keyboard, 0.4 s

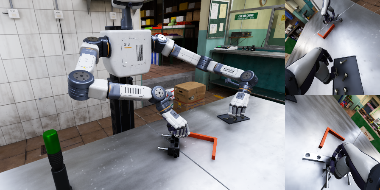R 151 457 666, 1 100 0, 82 -1 -57, 4, tips 18 34 105, 18 61 107, 7 44 67, -10 41 60, -21 40 54. L 483 442 824, 0 100 0, 72 0 70, 7, tips 17 -31 107, 18 -63 108, 6 -43 74, -10 -40 66, -21 -40 59. Camera 474, -1 35 94, 100 2 0

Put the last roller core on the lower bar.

R> z7 thumb 0 -8 2 index -1 8 1 L> x1
